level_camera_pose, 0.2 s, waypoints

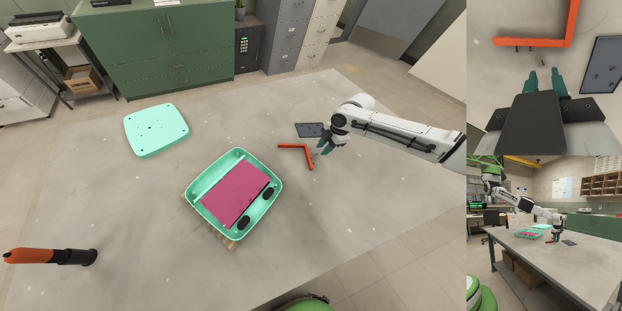R 393 563 414, -1 100 0, -19 -1 98, 30. Base. Head -20 56. Camera 1363, 0 83 56, 100 0 0
R598641353499600500481499598030 B500500500 E500500

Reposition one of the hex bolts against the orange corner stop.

R598641354499600500471500596030
